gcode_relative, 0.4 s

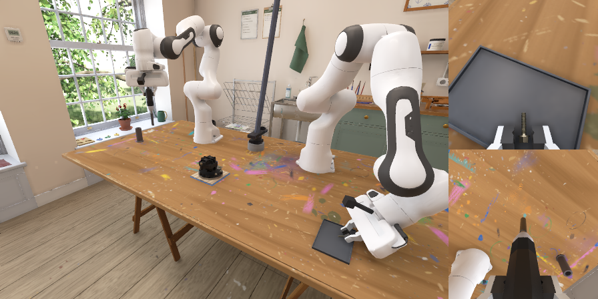R 432 -396 1111, 0 0 -100, 57 -82 0, 30. L 512 556 779, 28 -65 -70, -92 -39 0, 15. Camera 1137 532 1252, -77 -52 -37, -56 83 0

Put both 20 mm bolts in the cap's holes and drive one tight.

T1 G91 G1 X0.0 Y0.1 Z0.0 A0.0 B0.0 C0.0 S0.0
T2 G91 G1 X-0.1 Y0.1 Z0.0 A0.0 B0.0 C0.0 S0.0
